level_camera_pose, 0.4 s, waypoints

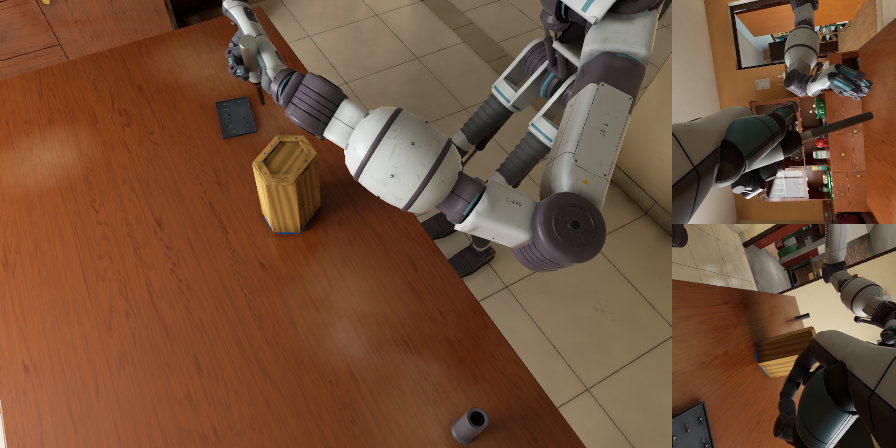R -234 826 996, -34 81 -48, 72 -10 -68, 0, tips 25 50 133, 28 66 135, 9 56 79. L -219 622 760, -92 34 17, -6 32 -95, 0, tips 83 -118 97, 31 -49 96, 7 -42 80. Base. Camera 1008, 0 83 55, 100 -1 0
R441706499466581452572490432000t500500500i500500500m500500500 L445656440408534517494532405000t500500500i500500500m500500500 B500500500

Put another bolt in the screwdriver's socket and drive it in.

R448693486461561431583491445000t501504498i500497499 L432657456412544517496529404000t499500501i501500493m500496493
